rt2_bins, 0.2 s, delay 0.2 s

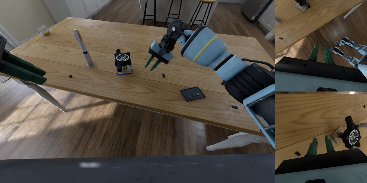R 644 -73 868, -3 49 -87, 24 85 47, 26. L 404 256 1049, 21 -37 -91, -87 -50 0, 20. Base. Head -1 54. Camera 205 -1 1246, 59 -1 -81, -2 -100 0

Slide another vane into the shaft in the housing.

0 131 98 109 94 127 151 195 128 128 128 128 128 128 208 128 128 128 128 128
